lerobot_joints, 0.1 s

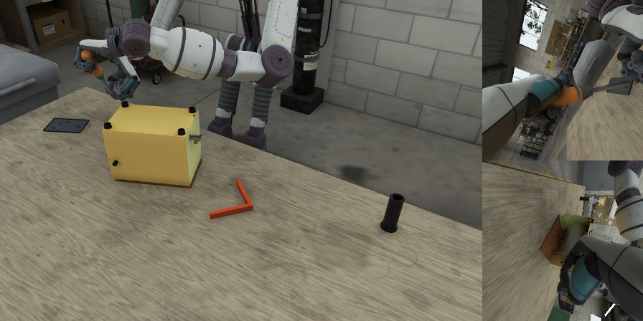R joints 19 28 -10 122 45 -56 -89, 651 -173 164, 84 -7 -53, 2 99 -11, 0, tips 25 50 133, 28 65 135, 9 56 79. L joints 67 18 -47 88 76 -49 -64, 793 -155 301, 52 -40 -75, 17 92 -36, 0, tips 85 -118 98, 31 -39 88, 7 -40 74. Torso joints 523. Base. Camera 1609 871 856, -71 -39 -58, -48 88 0
{"right_j1.pos": 19.1, "right_j2.pos": 27.6, "right_j3.pos": -10.4, "right_j4.pos": 122.1, "right_j5.pos": 44.8, "right_j6.pos": -56.4, "right_j7.pos": -88.9, "right_grip.pos": 0, "right_thumb_x.pos": 24.6, "right_thumb_y.pos": 50.0, "right_thumb_z.pos": 133.1, "right_index_x.pos": 27.8, "right_index_y.pos": 65.1, "right_index_z.pos": 134.9, "right_middle_x.pos": 9.0, "right_middle_y.pos": 55.7, "right_middle_z.pos": 78.9, "left_j1.pos": 67.1, "left_j2.pos": 17.7, "left_j3.pos": -46.8, "left_j4.pos": 88.5, "left_j5.pos": 76.0, "left_j6.pos": -49.5, "left_j7.pos": -64.3, "left_grip.pos": 0, "left_thumb_x.pos": 84.7, "left_thumb_y.pos": -117.7, "left_thumb_z.pos": 97.8, "left_index_x.pos": 31.0, "left_index_y.pos": -39.1, "left_index_z.pos": 87.8, "left_middle_x.pos": 7.3, "left_middle_y.pos": -40.1, "left_middle_z.pos": 73.8, "t1.pos": 522.7, "forward.pos": 0.0, "left.pos": 0.0, "turn_left.pos": 0.0}

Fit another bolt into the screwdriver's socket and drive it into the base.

{"right_j1.pos": 18.6, "right_j2.pos": 31.9, "right_j3.pos": -10.2, "right_j4.pos": 119.3, "right_j5.pos": 59.4, "right_j6.pos": -50.6, "right_j7.pos": -99.1, "right_grip.pos": 0, "right_thumb_x.pos": 25.7, "right_thumb_y.pos": 56.1, "right_thumb_z.pos": 129.0, "right_index_x.pos": 28.9, "right_index_y.pos": 62.1, "right_index_z.pos": 133.6, "right_middle_x.pos": 9.0, "right_middle_y.pos": 55.6, "right_middle_z.pos": 79.1, "left_j1.pos": 67.2, "left_j2.pos": 17.7, "left_j3.pos": -46.9, "left_j4.pos": 88.4, "left_j5.pos": 76.1, "left_j6.pos": -49.7, "left_j7.pos": -63.9, "left_grip.pos": 0, "left_thumb_x.pos": 83.7, "left_thumb_y.pos": -117.6, "left_thumb_z.pos": 98.8, "left_index_x.pos": 31.5, "left_index_y.pos": -39.9, "left_index_z.pos": 80.8, "left_middle_x.pos": 6.8, "left_middle_y.pos": -45.7, "left_middle_z.pos": 69.5, "t1.pos": 522.9, "forward.pos": 0.0, "left.pos": 0.1, "turn_left.pos": 0.0}
